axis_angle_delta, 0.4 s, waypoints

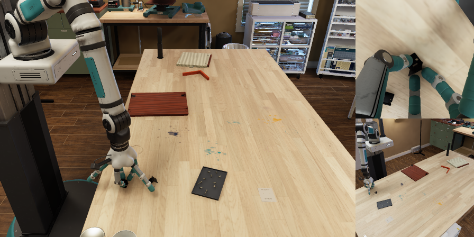R 424 -301 780, 0 1 -100, 19 98 1, 22, tips 0 -19 147, 113 -37 129, 11 15 146, -11 15 146, -113 -37 129. Base. Camera 625 -1077 1505, -1 86 -52, 100 1 0

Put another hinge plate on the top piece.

position: 0.0 0.0 0.0; rotation: -0.94 -0.26 0.20 0.1; gripper: 1.1; thumb: 0.0 0.6 0.0; index: 0.0 0.0 0.0; middle: -0.3 -0.4 0.0; ring: 0.3 -0.4 0.0; little: 0.0 0.0 0.0
base: 0.0 0.0 0.0
